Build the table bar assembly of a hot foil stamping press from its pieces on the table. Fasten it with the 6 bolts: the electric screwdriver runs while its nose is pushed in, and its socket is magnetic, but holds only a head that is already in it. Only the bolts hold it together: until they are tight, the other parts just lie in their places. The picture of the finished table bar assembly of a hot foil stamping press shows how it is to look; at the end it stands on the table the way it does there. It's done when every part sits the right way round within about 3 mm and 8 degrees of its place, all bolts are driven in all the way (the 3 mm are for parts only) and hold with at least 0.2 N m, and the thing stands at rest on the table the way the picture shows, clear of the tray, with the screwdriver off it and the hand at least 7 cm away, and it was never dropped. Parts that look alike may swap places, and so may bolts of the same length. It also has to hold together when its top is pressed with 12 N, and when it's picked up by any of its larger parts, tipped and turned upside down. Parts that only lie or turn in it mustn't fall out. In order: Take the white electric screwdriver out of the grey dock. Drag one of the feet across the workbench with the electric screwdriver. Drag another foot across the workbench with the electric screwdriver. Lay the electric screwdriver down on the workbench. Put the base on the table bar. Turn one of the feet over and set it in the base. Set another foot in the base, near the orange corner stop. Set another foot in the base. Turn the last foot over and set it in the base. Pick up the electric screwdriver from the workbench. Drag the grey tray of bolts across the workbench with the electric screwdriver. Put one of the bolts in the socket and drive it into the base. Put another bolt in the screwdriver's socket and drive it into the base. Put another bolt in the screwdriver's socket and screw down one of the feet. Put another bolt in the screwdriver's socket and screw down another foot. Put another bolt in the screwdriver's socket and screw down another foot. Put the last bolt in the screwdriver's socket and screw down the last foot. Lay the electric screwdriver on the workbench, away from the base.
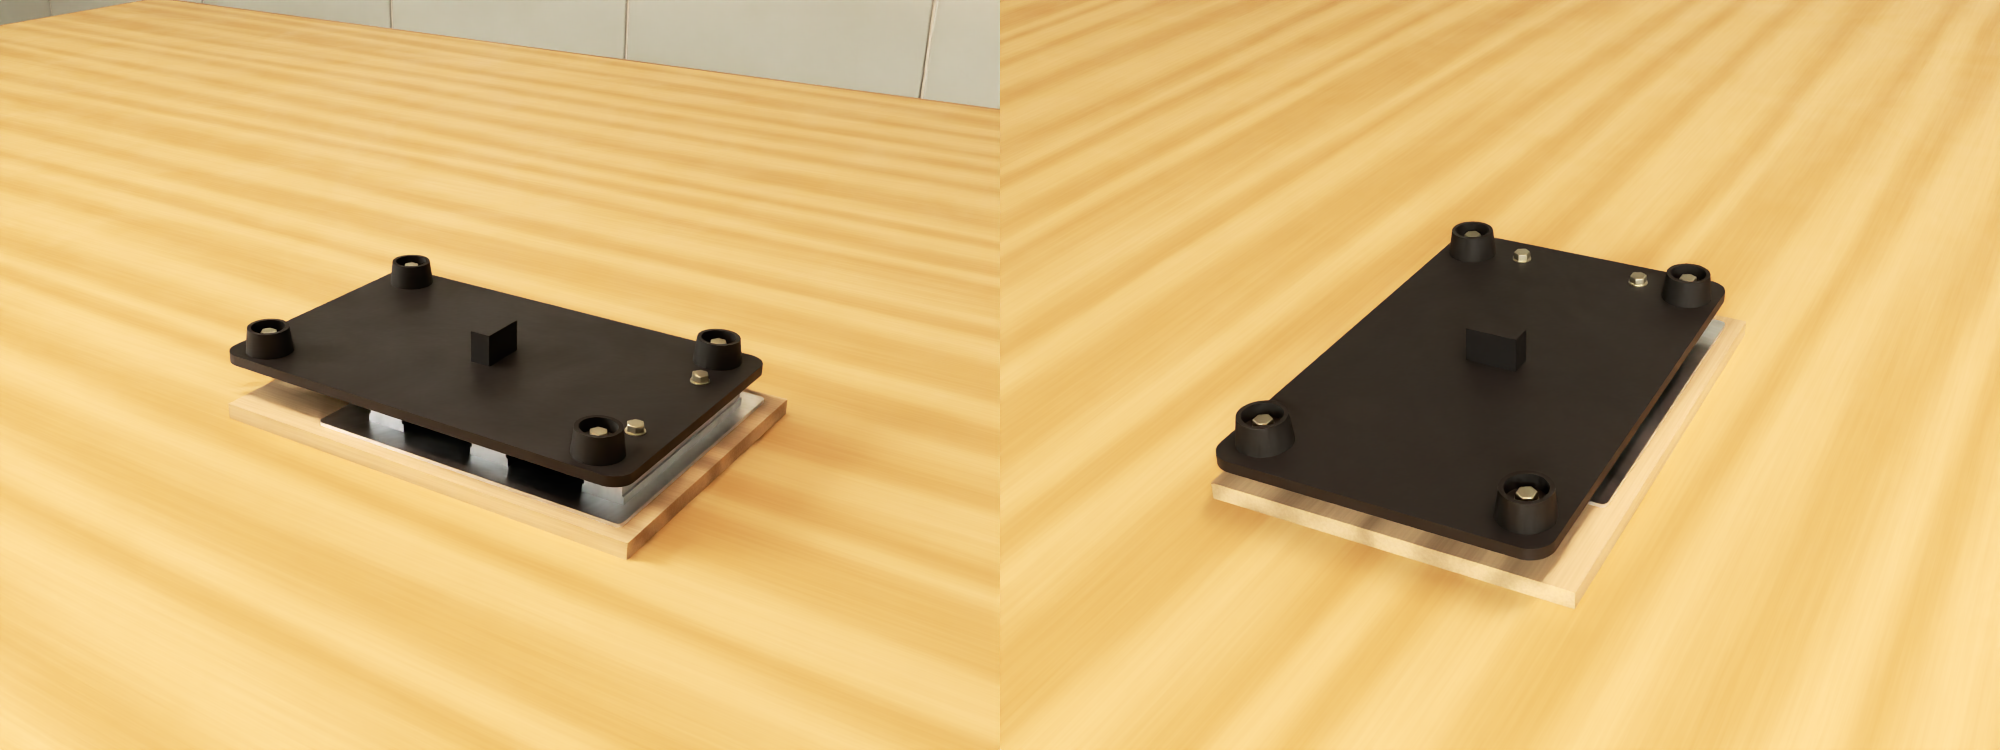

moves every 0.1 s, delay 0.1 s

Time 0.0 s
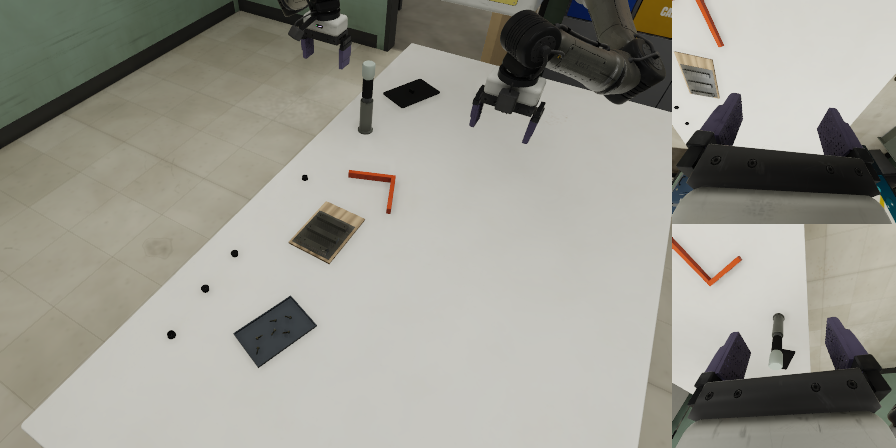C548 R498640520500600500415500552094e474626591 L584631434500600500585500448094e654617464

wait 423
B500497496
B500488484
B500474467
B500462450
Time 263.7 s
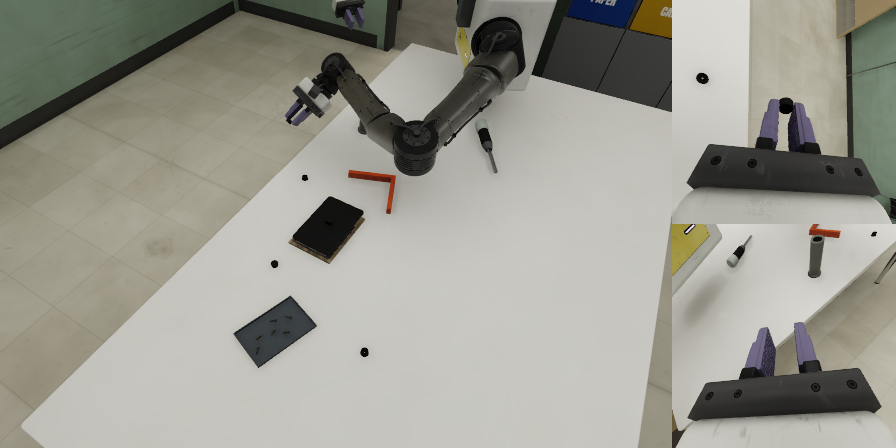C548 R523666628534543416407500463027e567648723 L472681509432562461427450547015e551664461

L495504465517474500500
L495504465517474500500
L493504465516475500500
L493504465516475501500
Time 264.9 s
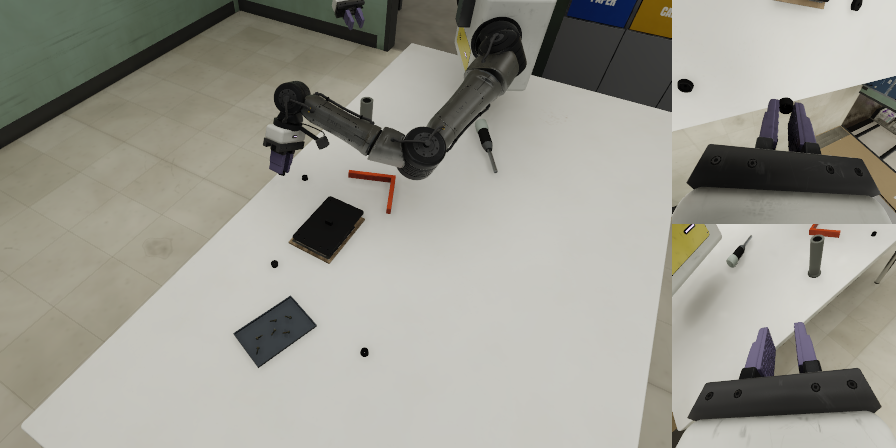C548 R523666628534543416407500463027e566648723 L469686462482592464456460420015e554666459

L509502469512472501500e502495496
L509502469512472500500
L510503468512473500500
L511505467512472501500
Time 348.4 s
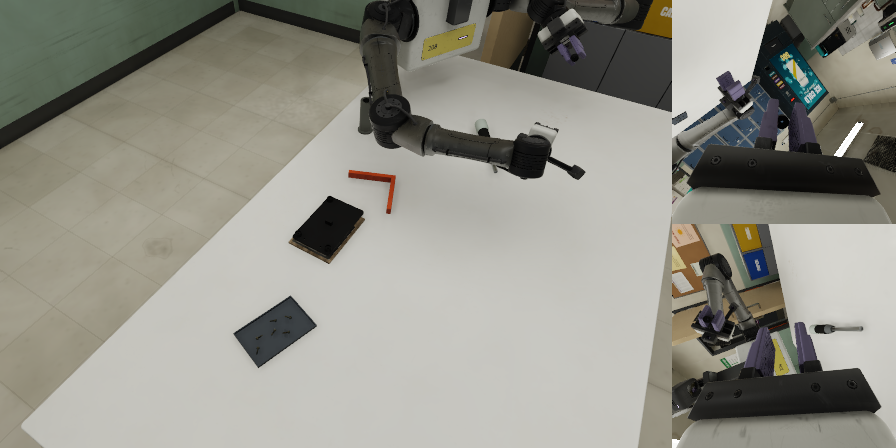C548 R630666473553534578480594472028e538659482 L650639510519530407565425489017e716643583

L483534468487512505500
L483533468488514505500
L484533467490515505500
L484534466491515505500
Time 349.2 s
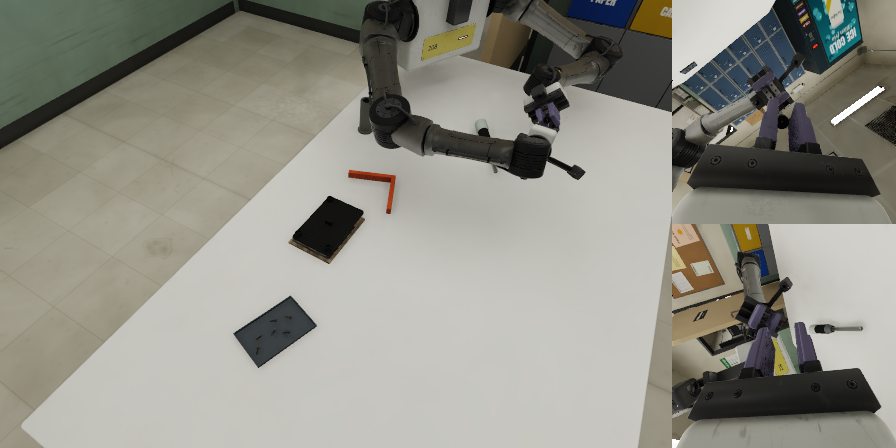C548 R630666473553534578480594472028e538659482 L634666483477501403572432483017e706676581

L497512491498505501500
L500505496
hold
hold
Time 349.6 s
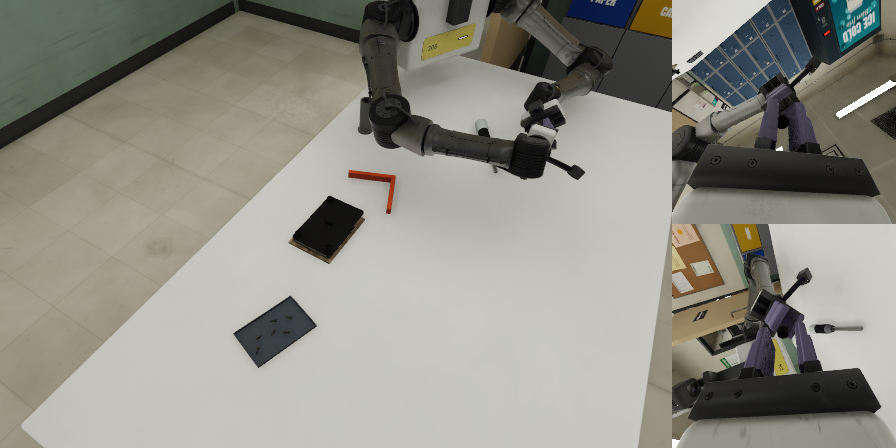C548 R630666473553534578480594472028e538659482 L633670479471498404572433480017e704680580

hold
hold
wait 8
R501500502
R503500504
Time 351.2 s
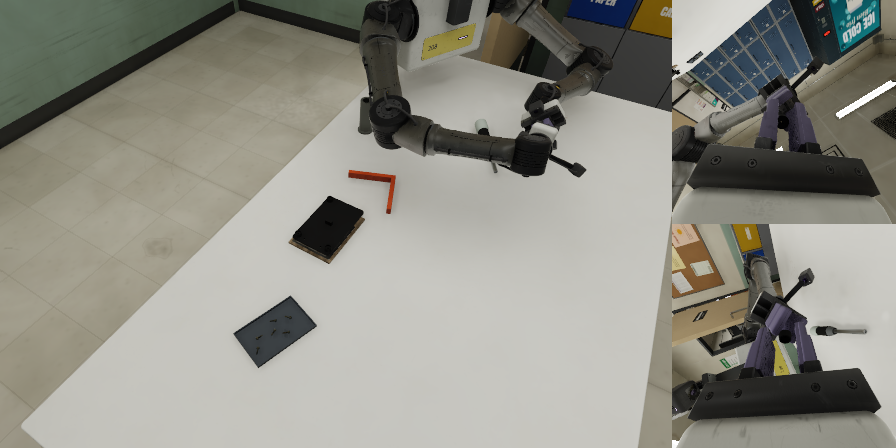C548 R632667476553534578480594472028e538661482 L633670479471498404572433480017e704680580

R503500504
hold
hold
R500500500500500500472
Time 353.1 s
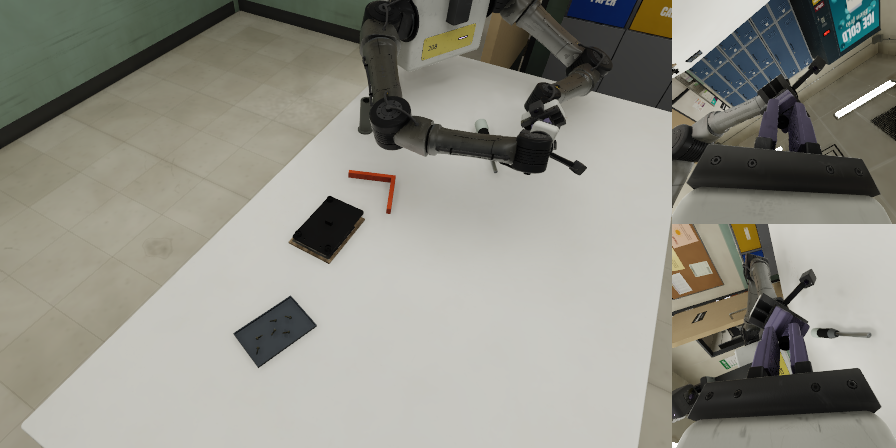C548 R633668478553535578480594472015e538661482 L633670479471497404572434480017e704680581

hold
hold
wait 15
L501500501
L503500504
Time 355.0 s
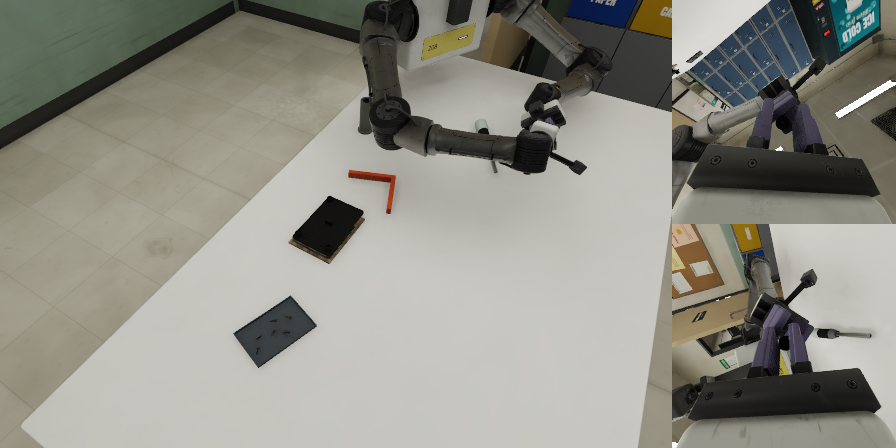C548 R633667478553534578481594472015e538661482 L633670479471497404572433480027e704680581

L506500509e508497507
L510501516
R499499498 L513498519
R497497495499500501500 L512493518
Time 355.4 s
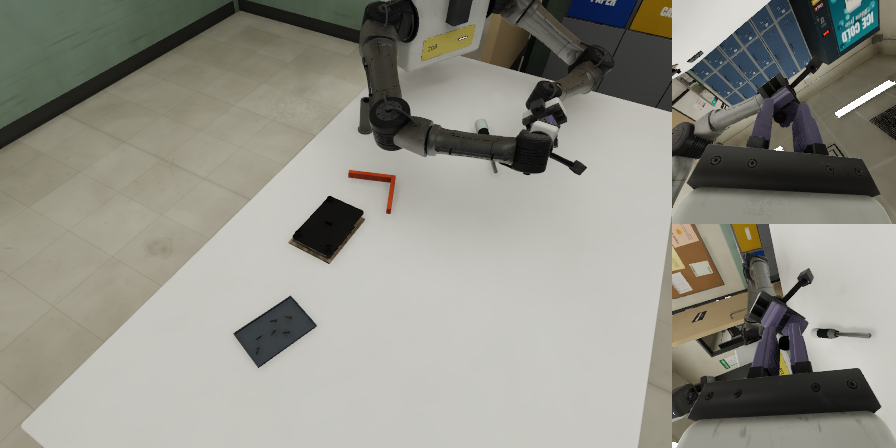C548 R633667478553534578481594472015e538661482 L636671484471497404572433480027e709679586

R491497490497501502500 L507489512
R481499486495502503500e484489498 L503488505
R469503485493504505500 L500491500
R458508487490505508500 L499496499
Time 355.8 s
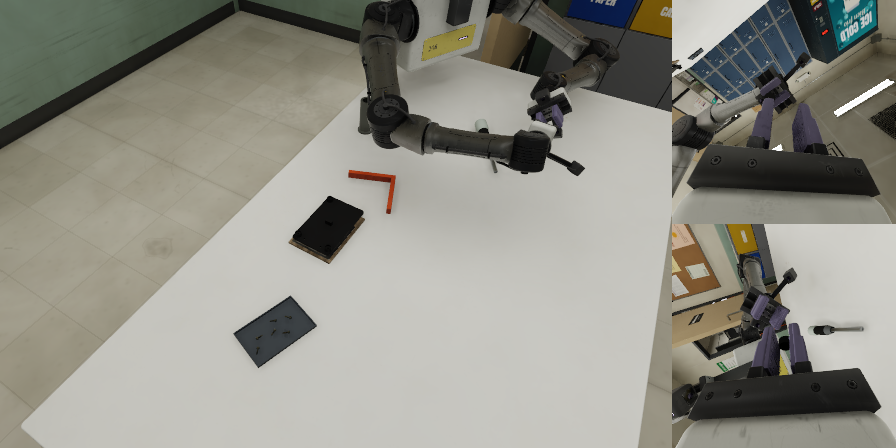C548 R627667473553540575477592467015e531657482 L639666489471497404572433480027e712676588

R452511489489505509500
R451513489488505510500
R451513488488505510500e456488508
R451512487489506510500
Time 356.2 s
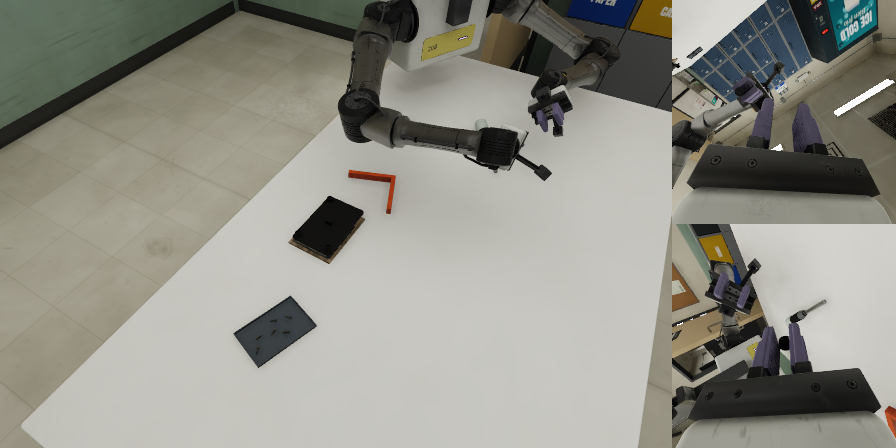C548 R607672468552559562462581455015e512654484 L639666489471497404572433480027e712676588

R450511487489506510500
R450511488489505511500
R450511489489505511500
R450511489490505511500
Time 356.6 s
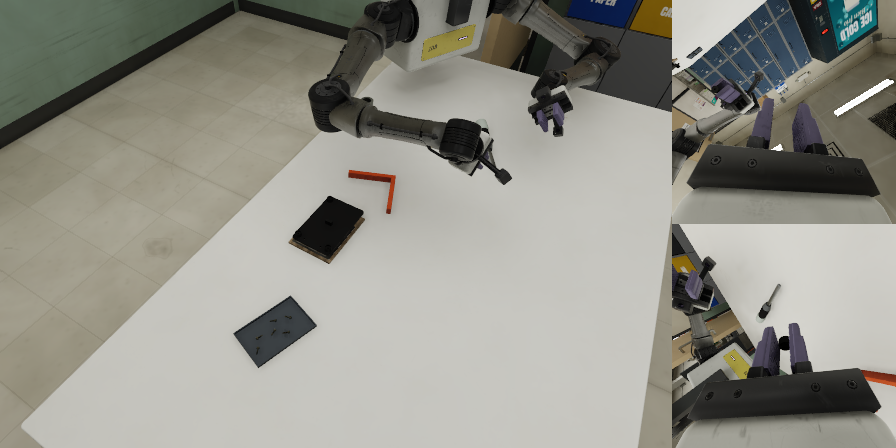C548 R585677463546575546446566447015e496650490 L639666489471497404572433480027e712676588

R450511489490505512500e468490516
R451509489490506512500
R452508488490506512500
R450510486490505512500
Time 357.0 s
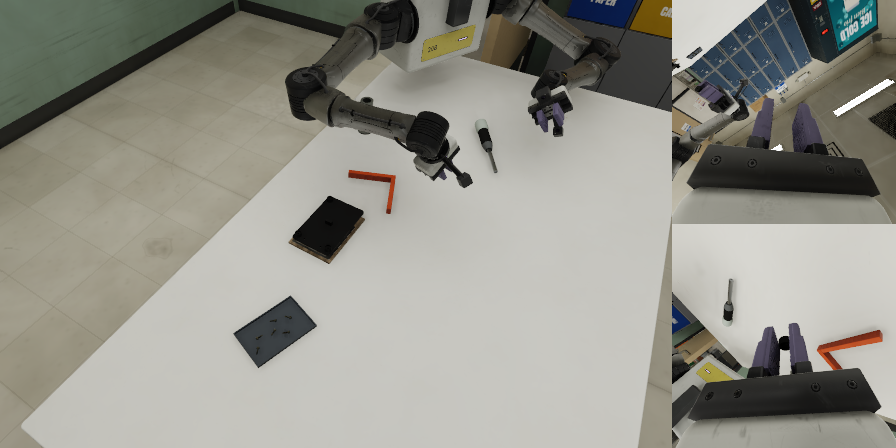C548 R564681459536588530432547444015e483647497 L639666488471497404572433480027e712676588

R450512484491505512500
R451510485491506512500
R451509487491506513500
R450509488491505513500
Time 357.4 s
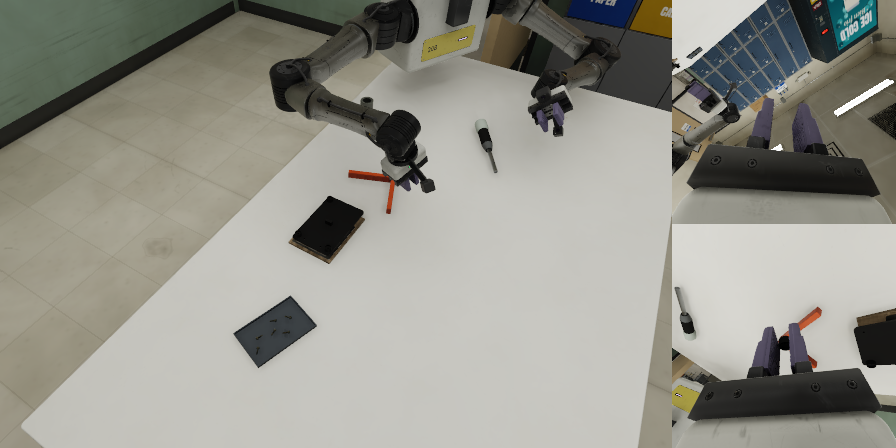C548 R542685452521597515421526445015e474646504 L639666488471497404572433480027e712676588

R451512489492505512500
R454515491493506512500
R464518493494505510500
R480523497496502507500
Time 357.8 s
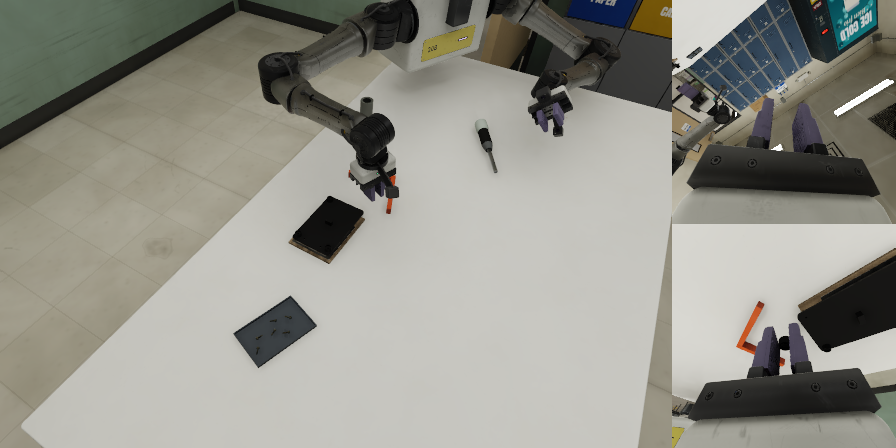C548 R522691448504600504413505450015e467645510 L639666489471497404572433480027e712676588

R493524499498501504500
R500517499498501502500
R501510499e501498499
R500504499
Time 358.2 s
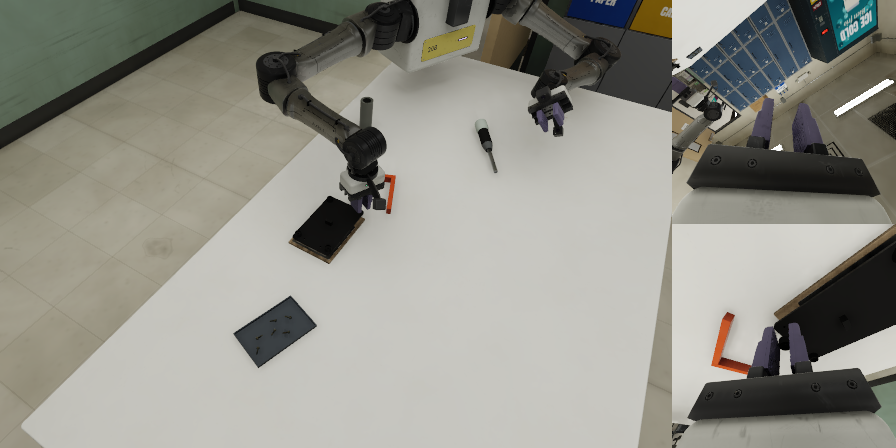C548 R519699448499600500412499452015e467646511 L639666489471497404572433480027e712676588

hold
hold
hold
hold
hold
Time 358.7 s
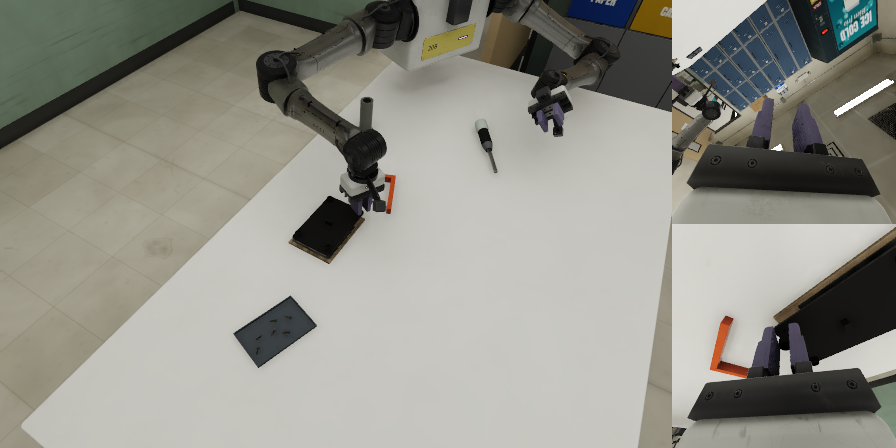C548 R519700447499600500412499452015e467646511 L639666488471497404572433480027e712676588

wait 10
R501503500
R501506500
R501509500
R502511500
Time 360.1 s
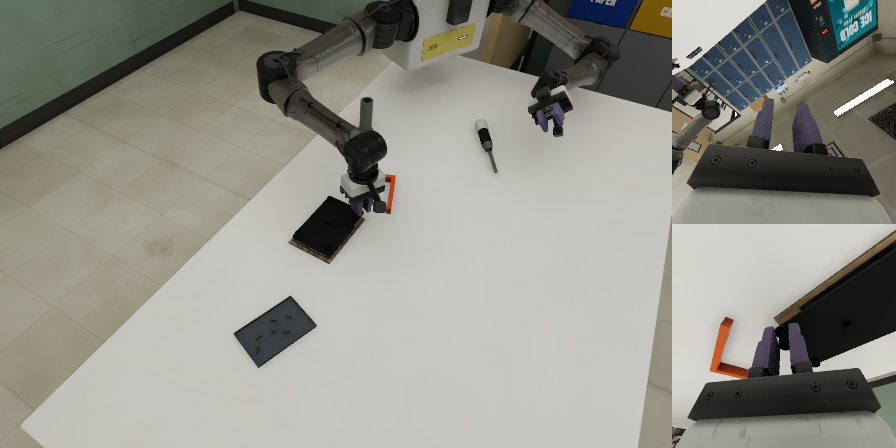C548 R519702447499600500412499452015e468646510 L639666488471497404572433480027e712676588

R501509500
R500505500
hold
hold
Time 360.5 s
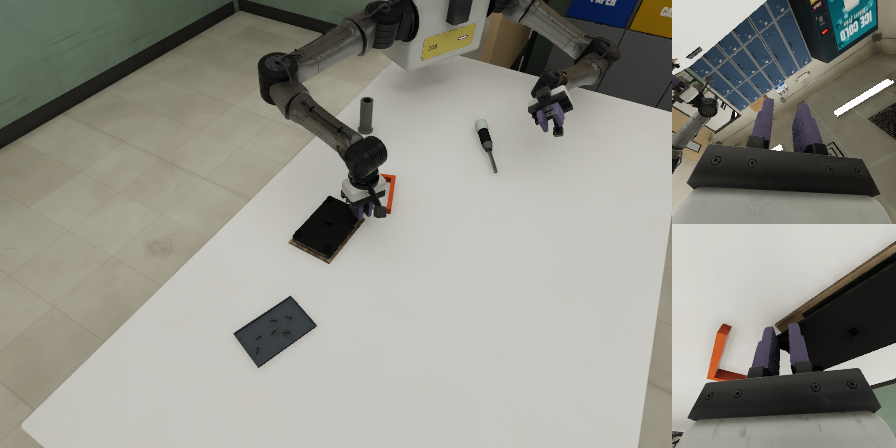C548 R519705447499600500413499452015e468647510 L639666489471497404572433480027e712676588

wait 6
R500500501
R499500501
hold
R499501500
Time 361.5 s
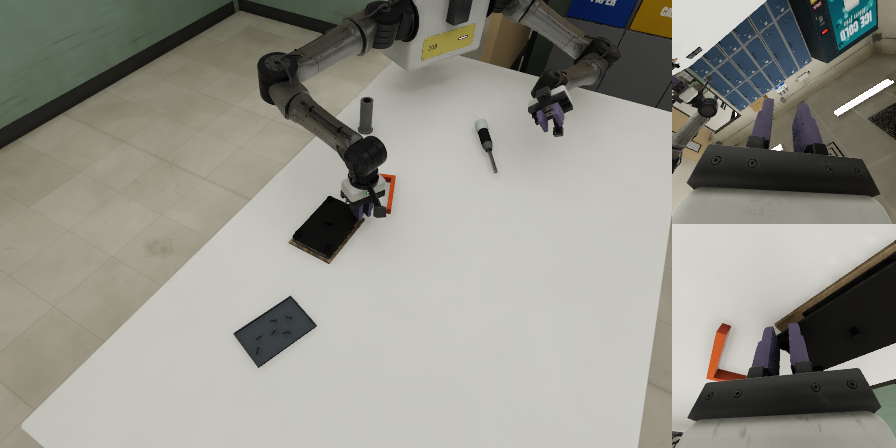C548 R519705448499600500413499452015e468647510 L639666489471497404572433480027e712676588

hold
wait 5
R500500500500500500514
R500500500500500500512
hold
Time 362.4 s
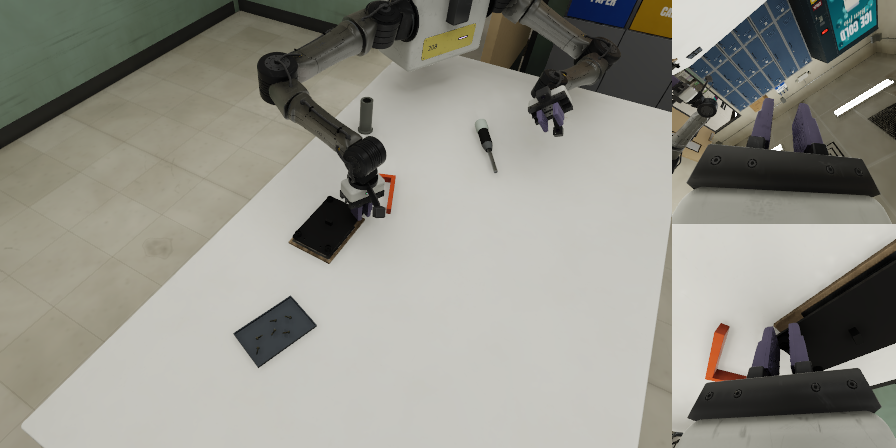C548 R519705448499600500412499452015e468647510 L639666488471497404572433480027e712676588

hold
hold
hold
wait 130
R500498500500500500512 L500498500
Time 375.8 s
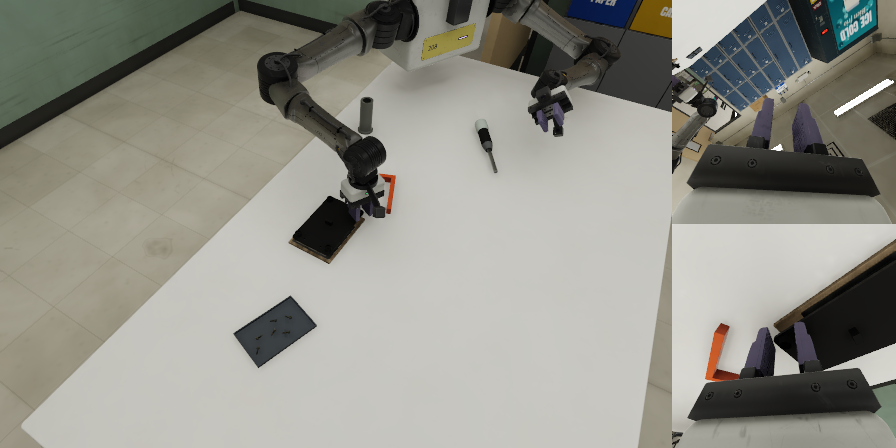C548 R519705448499600500412499452027e468647510 L639666488471497404572433480027e712676588

R500493499 L501493499
R500485499500498500531 L502490499
R500476499501495500500 L502488499
R505473504502489501500 L501490500
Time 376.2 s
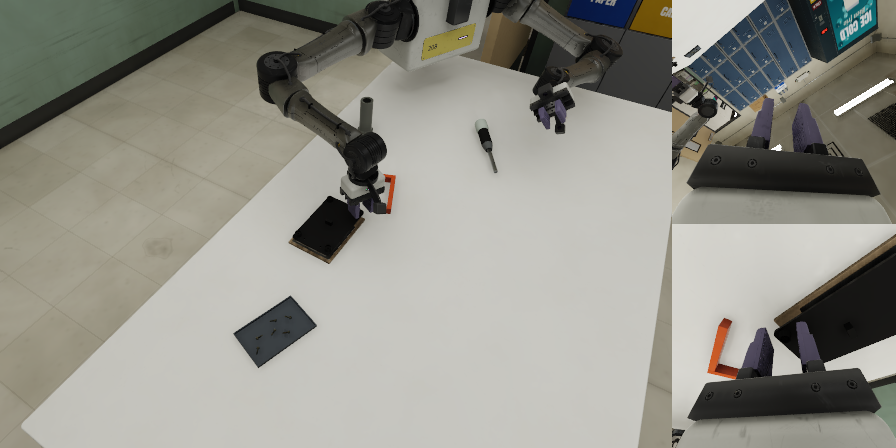C548 R519699447499600500414499449040e467646510 L639662488471497404572433480027e712673588

R516478514502480502500 L500495500
R527486525503474503500
R532494532503473503500
R535498535503473503500
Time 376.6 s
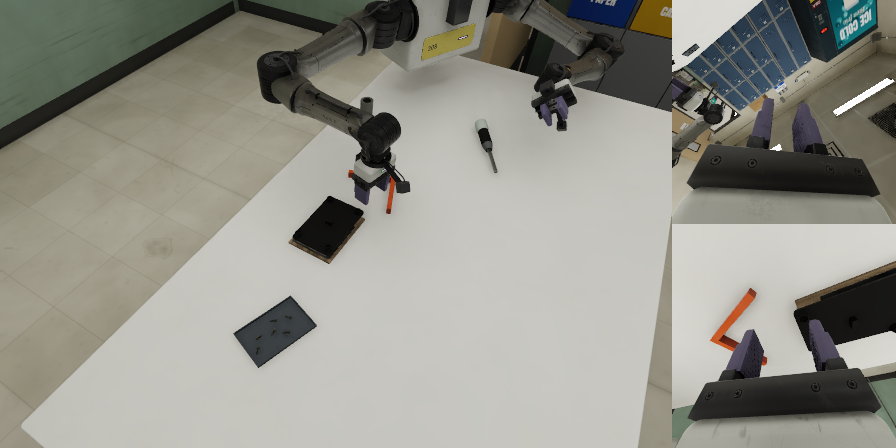C548 R529692457494600503436498423058e469645509 L639661488471497404572433480027e713672587

R537501536502473503500e511500489
R538500535502473503500
R539499533502473504500
R539499532502473504500
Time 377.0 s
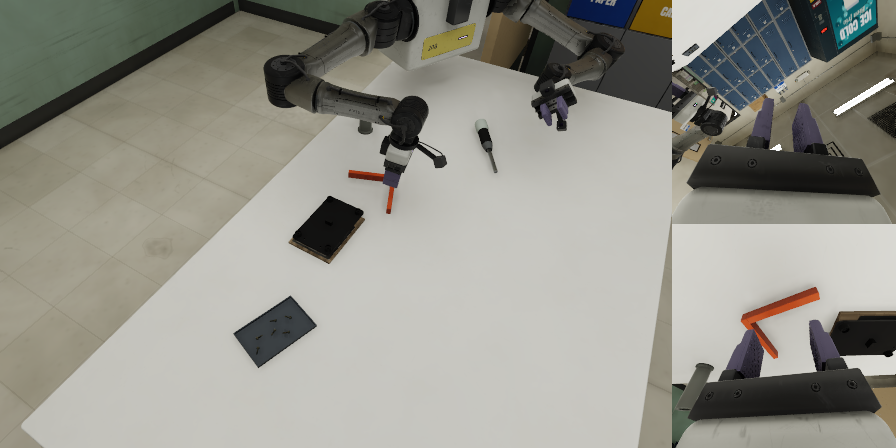C548 R545692472488599502472498404058e475646503 L639661488471497404572433480027e713672587

R538501531501473504500
R536502531501473504500e529502480
R535502532500473504500
R535500532500473503500
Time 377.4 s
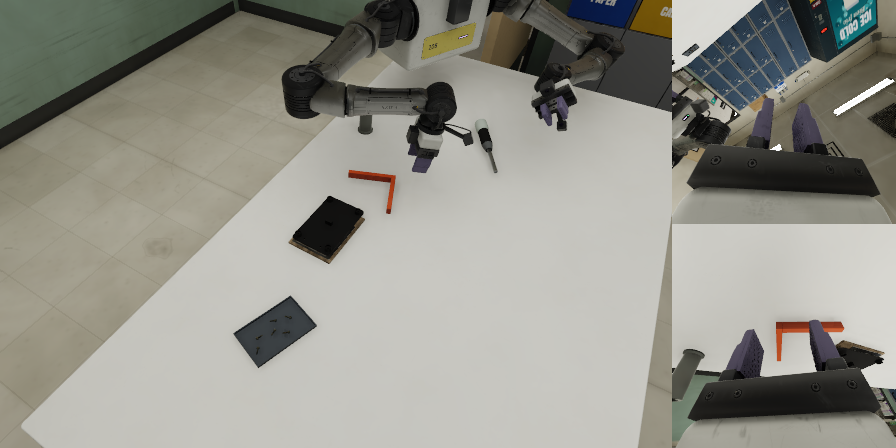C548 R561692485482598496513498401058e488647494 L639661488471497404572433480027e712672588

R536500532500473503500e539502479
R538499531499473504500
R539499531498474503500e551497481
R539500532498473503500e554484483
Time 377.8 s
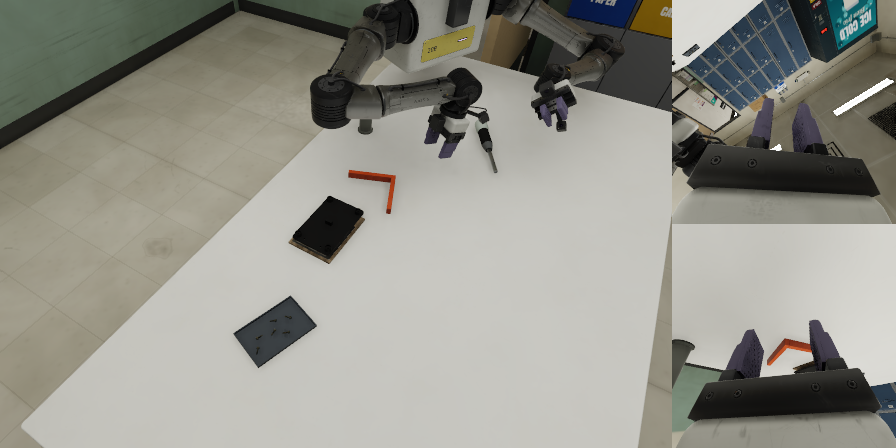C548 R577692499480597487551498414058e507648485 L639661488471497404572433480027e713672587

R538502533498473503500e557479486
R537501532498473503500e558484490
R538499530498473502500e559481495
R538499530497473502500
